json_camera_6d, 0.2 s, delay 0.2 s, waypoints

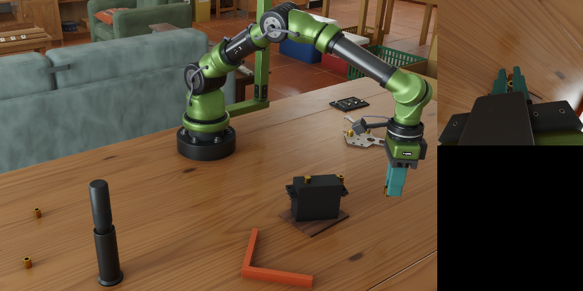R 373 89 1039, 0 89 46, -13 45 -88, 13. Camera 647, 0 -89 -46
{"arm": {"position": [0.373, 0.089, 1.039], "rotation": [0.991, 0.060, -0.120, -0.134, 0.455, -0.881], "gripper": 0.013}}

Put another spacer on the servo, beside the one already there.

{"arm": {"position": [0.300, 0.059, 1.034], "rotation": [0.948, 0.145, -0.282, -0.317, 0.436, -0.843], "gripper": 0.000}}
